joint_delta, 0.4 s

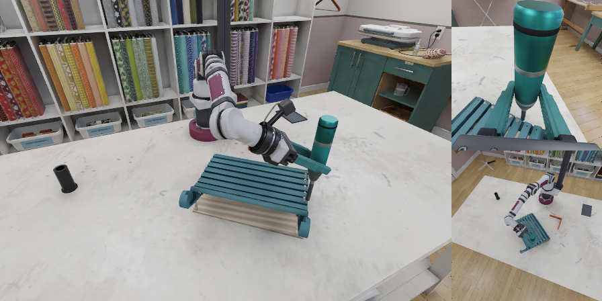R joints 16 66 39 34 97 48, 611 48 227, 28 84 -46, 95 -32 0, 38. Camera 926 -336 564, -75 35 -56, 42 91 0

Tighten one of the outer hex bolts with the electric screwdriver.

R500493512503497497462
